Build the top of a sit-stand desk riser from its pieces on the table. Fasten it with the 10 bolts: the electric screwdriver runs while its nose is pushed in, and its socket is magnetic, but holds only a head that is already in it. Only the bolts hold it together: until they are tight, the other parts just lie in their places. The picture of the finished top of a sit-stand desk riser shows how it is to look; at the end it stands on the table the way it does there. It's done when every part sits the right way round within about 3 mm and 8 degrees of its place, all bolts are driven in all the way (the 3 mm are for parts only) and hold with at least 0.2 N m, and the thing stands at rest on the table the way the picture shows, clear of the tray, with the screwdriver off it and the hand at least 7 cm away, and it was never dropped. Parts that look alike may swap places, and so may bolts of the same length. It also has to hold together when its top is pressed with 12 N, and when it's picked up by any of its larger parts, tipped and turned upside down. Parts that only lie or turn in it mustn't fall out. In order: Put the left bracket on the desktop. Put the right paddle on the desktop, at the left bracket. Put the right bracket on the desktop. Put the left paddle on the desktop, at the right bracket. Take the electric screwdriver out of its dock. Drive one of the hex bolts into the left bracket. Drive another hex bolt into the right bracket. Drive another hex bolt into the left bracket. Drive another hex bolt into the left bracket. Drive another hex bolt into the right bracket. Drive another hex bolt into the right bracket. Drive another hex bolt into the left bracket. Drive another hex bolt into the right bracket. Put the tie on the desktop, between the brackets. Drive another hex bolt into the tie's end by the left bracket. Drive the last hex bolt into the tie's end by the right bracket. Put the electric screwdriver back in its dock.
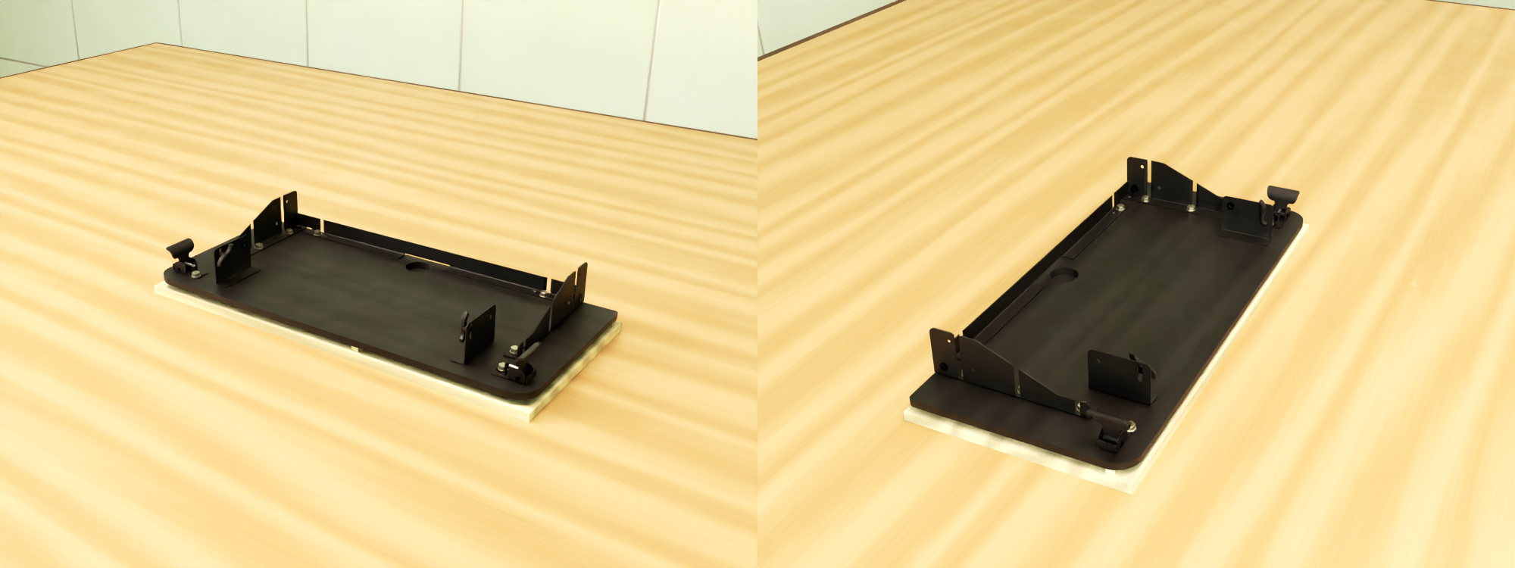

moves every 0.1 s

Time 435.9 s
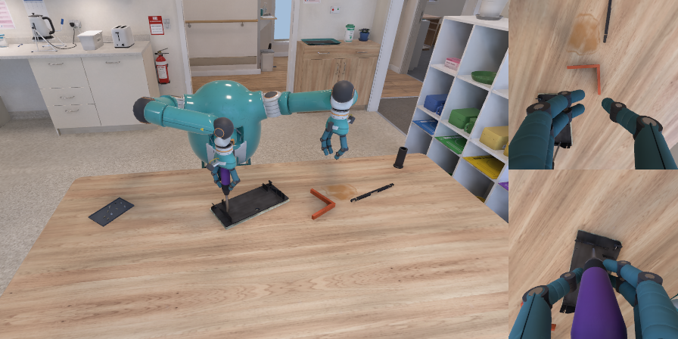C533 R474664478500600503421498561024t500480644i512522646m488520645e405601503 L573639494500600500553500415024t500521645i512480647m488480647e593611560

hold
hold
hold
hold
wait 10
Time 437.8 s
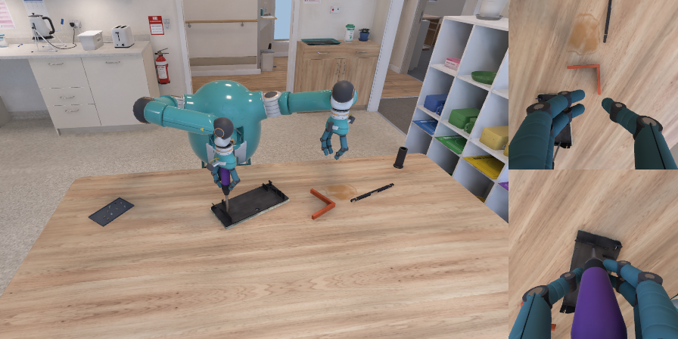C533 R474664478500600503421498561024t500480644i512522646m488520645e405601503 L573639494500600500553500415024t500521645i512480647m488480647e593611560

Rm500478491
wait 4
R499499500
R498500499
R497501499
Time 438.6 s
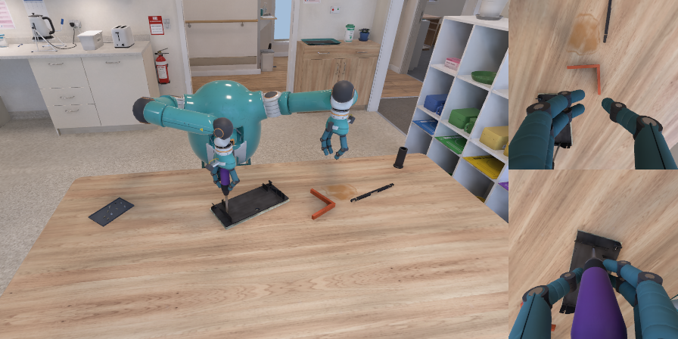C533 R474664478500600503421498561024t500480644i512522646m488520645e405601503 L573639494500600500553500415024t500521645i512480647m488480647e593611560

R496502499
R497502499
R498502499
R499502500
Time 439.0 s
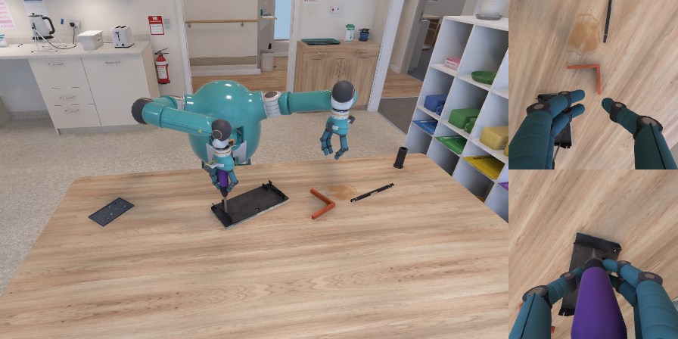C533 R473665477500600503421499561024t500480644i512522646m488520645e403602503 L573639494500600500553500415024t500521645i512480647m488480647e593611560

R500502500e501498501
R500502500 Le500497501
R500503500
R500504500
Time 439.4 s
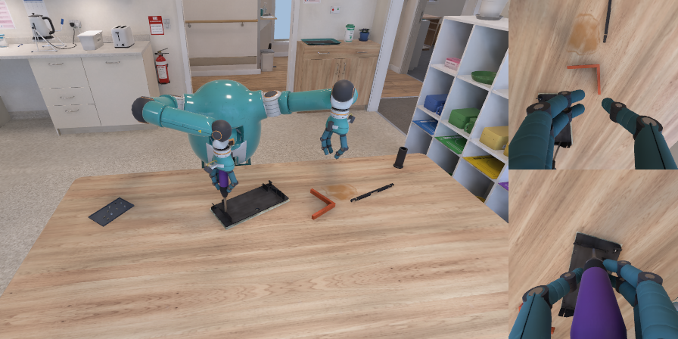C533 R473666477500600502421499561024t500480644i512522646m488520645e404601504 L573639495500600500553500415024t500521645i512480647m488480647e593610560

R500504500
R501504500i500476491
hold
hold
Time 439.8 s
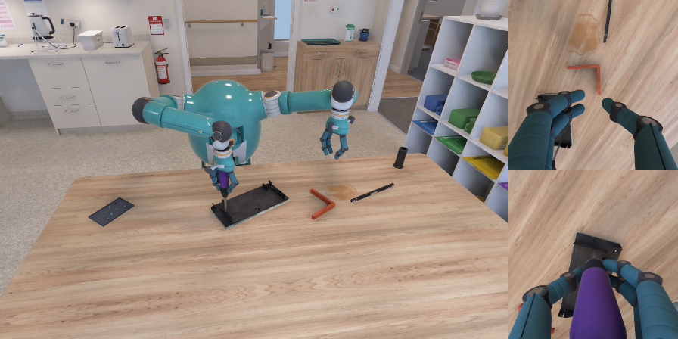C533 R473666477500600503421498561024t500480644i512521646m488520645e404601503 L573639495500600500553500415024t500521645i512480647m488480647e593610560

hold
hold
hold
hold
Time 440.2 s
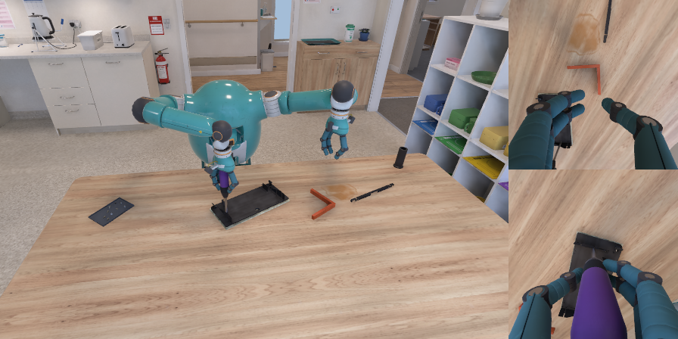C533 R473666477500600502421499561024t500480644i512521646m488520645e404601503 L573639495500600500553500415024t500521645i512480647m488480647e593610560

hold
hold
hold
R499502501
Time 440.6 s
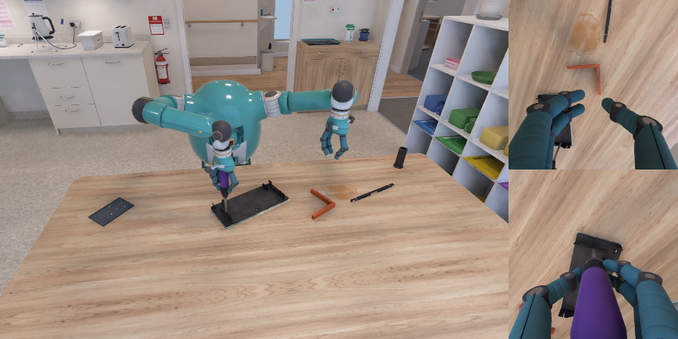C533 R473666477500600502421499561024t500480644i512521646m488520645e404601503 L573639495500600500553500415024t500521645i512480647m488480647e593610560

R499500501
R500499500
R500498500
R500498501
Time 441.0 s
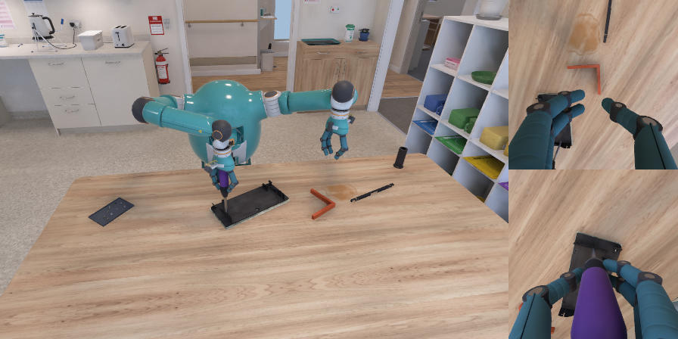C533 R473666477500600503421498561024t500480644i512521646m488520645e404601503 L573639494500600500553500415024t500521645i512480647m488480647e593610560

hold
R500498500
hold
hold
hold
hold
hold
hold
hold
hold
hold
hold
hold
hold
hold
hold
hold
hold
Ri500476490
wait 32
R500500500499500500500
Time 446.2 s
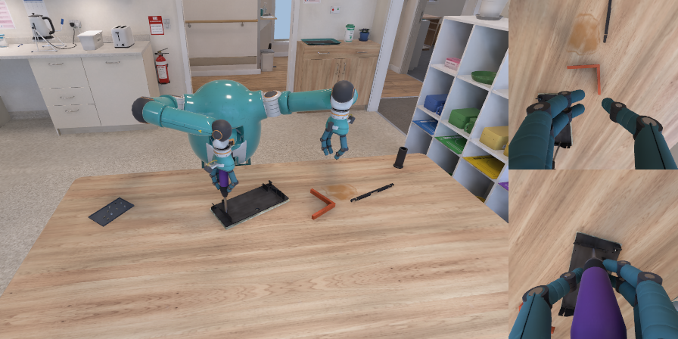C533 R473665477500600502421499561024t500480644i512521646m488520645e404601504 L573639494500600500553500415024t500521645i512480647m488480647e593610560

R499501500
R499501500
R500502500
R500503500
R500504500
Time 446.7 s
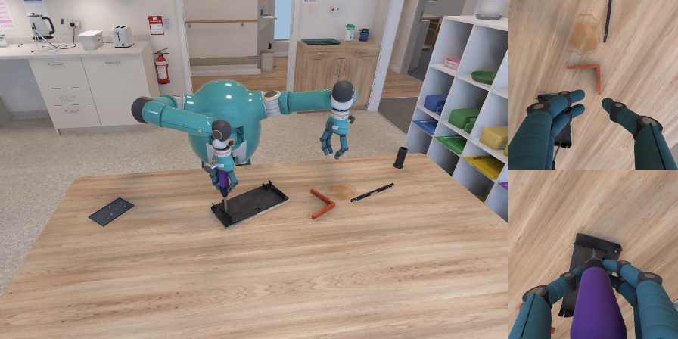C533 R473666477500600502421499561024t500480644i512521646m488520645e403601503 L573639495500600500553500415024t500521645i512480647m488480647e593610560

R500504501
hold
R500504500
hold
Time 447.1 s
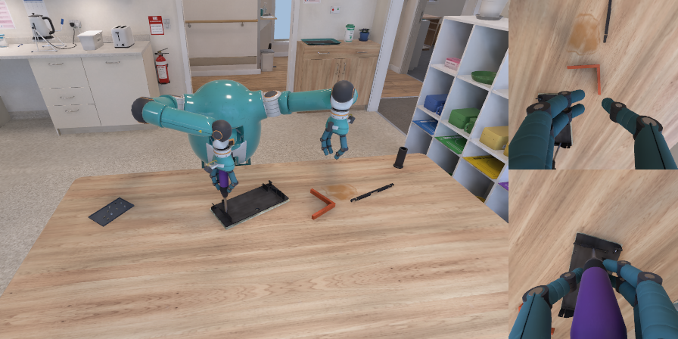C533 R473666477500600501421499561024t500480644i512521646m488520645e403601503 L573639495500600500553500415024t500521645i512480647m488480647e593610560

hold
hold
hold
hold
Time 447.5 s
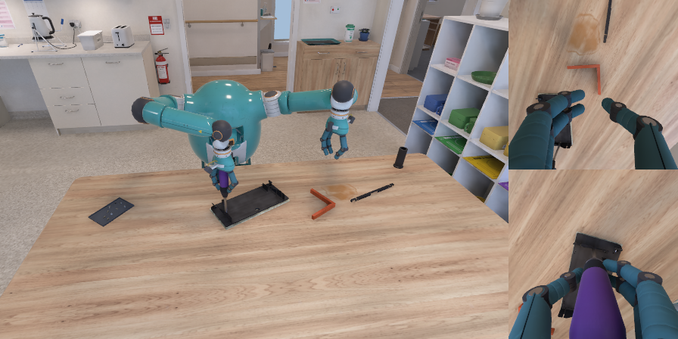C533 R473666477500600502421499561024t500480644i512521646m488520645e404601503 L573639495500600500553500415024t500521645i512480647m488480647e593610560

hold
hold
hold
hold
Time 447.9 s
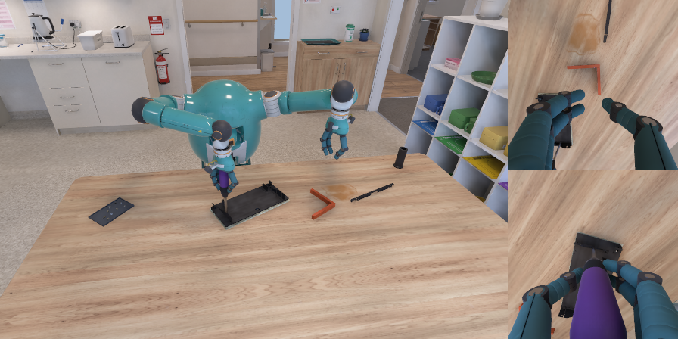C533 R473666477500600502421499561024t500480644i512521646m488520645e403601503 L573639495500600500553500415024t500521645i512480647m488480647e593610560

R500501500
R500499500
R500498500
R499498500
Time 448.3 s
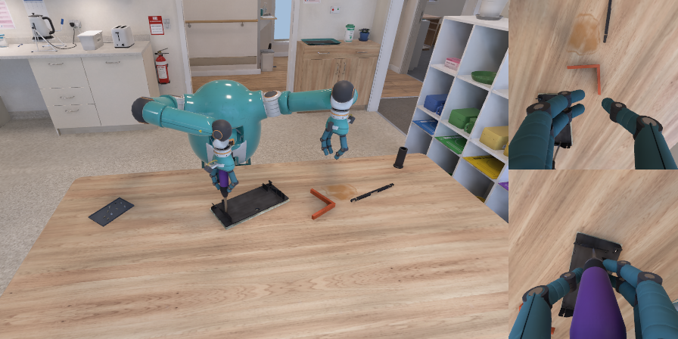C533 R473666477500600502421499561024t500480644i512521646m488520645e404601503 L573639494500600500553500415024t500521645i512480647m488480647e593610560

hold
R500498500
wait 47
Rm500479491
hold
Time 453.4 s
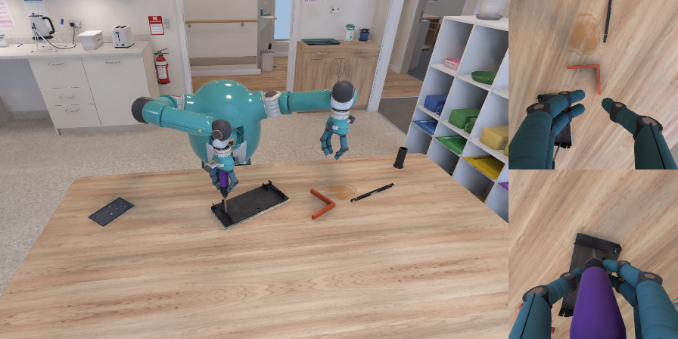C533 R473665477500600502421499561024t500480644i512521646m488520645e403601503 L573639494500600500553500415024t500521645i512480647m488480647e593610560

R499500500499500500500
R499501500
R500502500
R501502500
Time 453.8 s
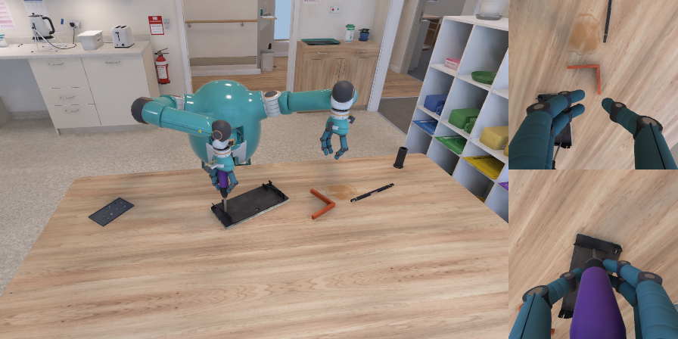C533 R473666477500600501421500561024t500480644i512521646m488520645e403601503 L573639494500600500553500415024t500521645i512480647m488480647e593610560

R501502501
hold
R500501501
hold
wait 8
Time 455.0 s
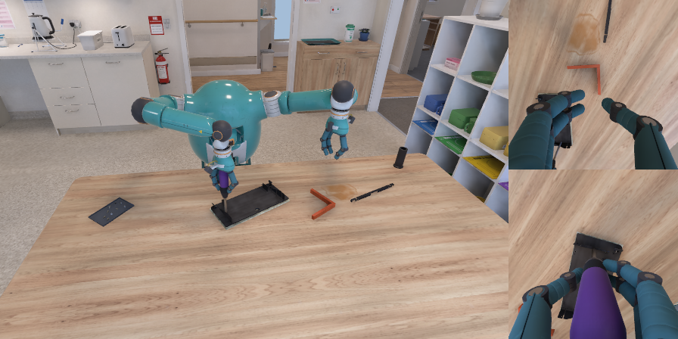C533 R473667477500600501421500561024t500480644i512521646m488520645e403601503 L573639495500600500553500415024t500521645i512480647m488480647e593610560

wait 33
R500504500
R500507500
R500507500m500479492
R500507500
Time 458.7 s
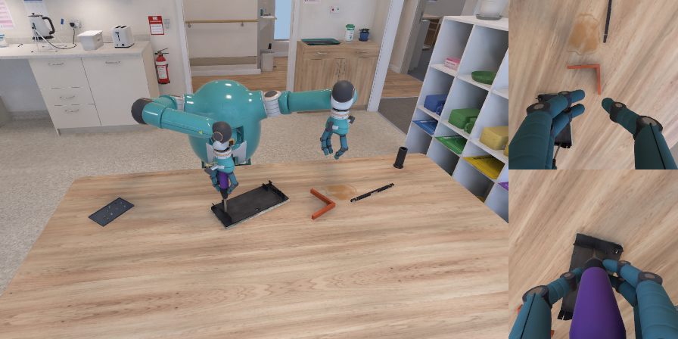C533 R473668477500600501421500561024t500480644i512521646m488520645e403602503 L573639495500600500553500415024t500521645i512480647m488480647e593610560

R500508500
R500509500
R500509500
R500510500
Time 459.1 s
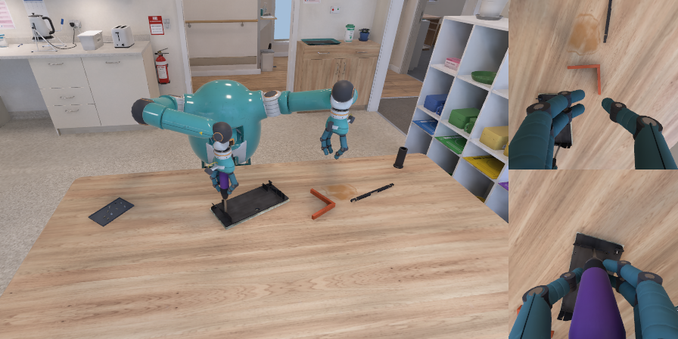C533 R473668478500600500421500561024t500480644i512521645m488520645e403602503 L573639495500600500553500415024t500521645i512480647m488480647e593610560

hold
R499511500t500527486i500477491
hold
hold
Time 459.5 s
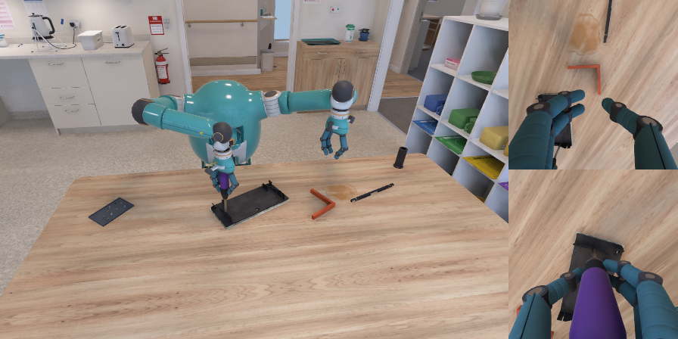C533 R473668478500600500421500561024t500480644i512522645m488520645e403603503 L573639495500600500553500415024t500521645i512480647m488480647e593610560

hold
R499511499
Rt500527487
hold
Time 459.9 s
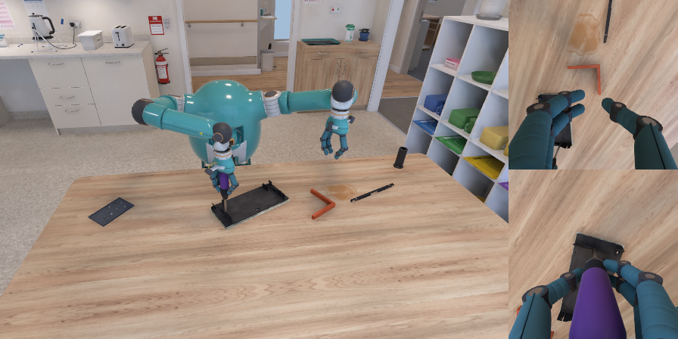C533 R473669477500600500421500561024t500480643i512522645m488520645e403603503 L573639495500600500553500415024t500521645i512480647m488480647e593610560

hold
R499511500
hold
hold
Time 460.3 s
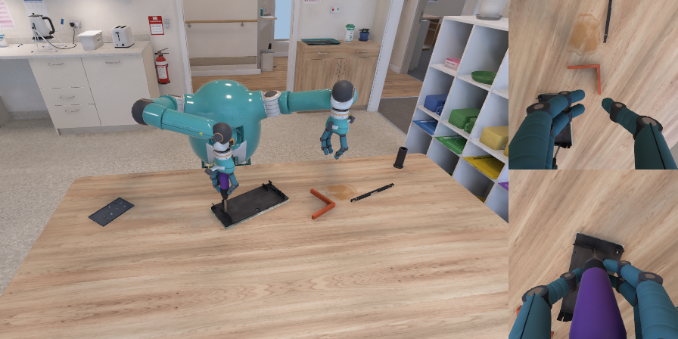C533 R473669478500600500421500561024t500480644i512522645m488520645e403603503 L573639495500600500553500415024t500521645i512480647m488480647e593610560

hold
R499511500
hold
R499511499
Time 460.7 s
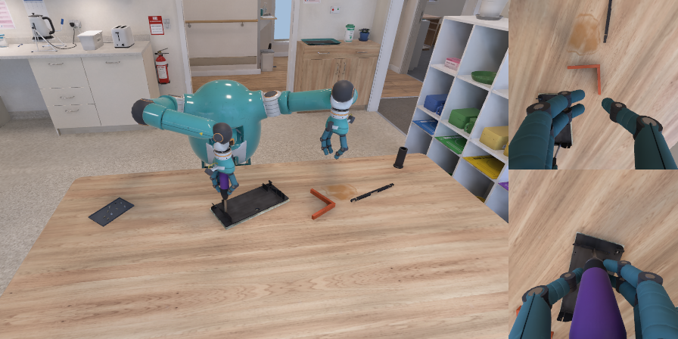C533 R473669478500600500421500561024t500480643i512522645m488520645e403603503 L573639495500600500553500415024t500521645i512480647m488480647e593610560

hold
Ri500477492
R499511500
hold
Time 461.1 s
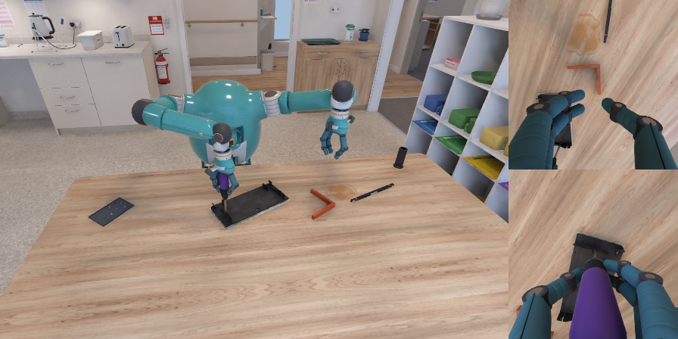C533 R473669477500600500420500561024t500480644i512522645m488520645e403603503 L573639495500600500553500415024t500521645i512480647m488480647e593610560

hold
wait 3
Re499599483
hold
R495511496
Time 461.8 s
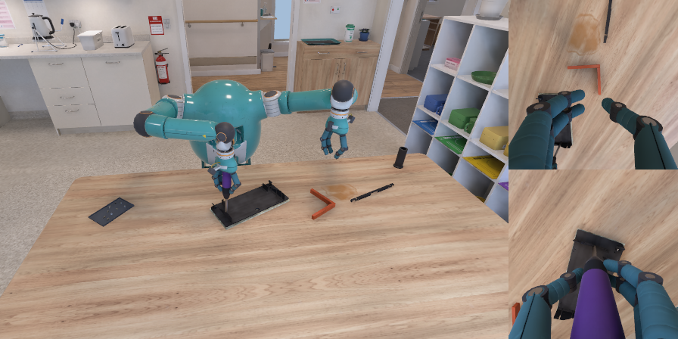C533 R475669479499600500418499558024t500480643i512522645m488520645e404618499 L573639495500600500553500415024t500521645i512480647m488480647e593610560

hold
hold
hold
hold
